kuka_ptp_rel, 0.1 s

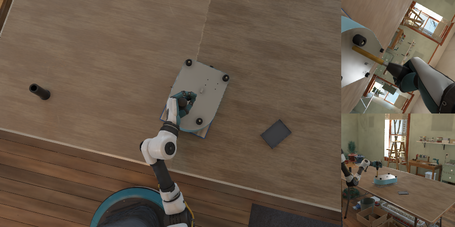R joints 14 18 106 -33 -58 -36, 526 -465 230, 23 -94 -25, 97 24 -3, 0, tips 15 44 121, 21 49 125, 5 47 123, -13 47 121, -27 52 109. Torso joints 319. Base. Camera 307 -311 1259, 18 -6 -98, -30 -95 0

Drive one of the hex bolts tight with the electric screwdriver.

PTP_REL {A1 0.09, A2 -0.14, A3 0.01, A4 -0.06, A5 -0.05, A6 -0.13}
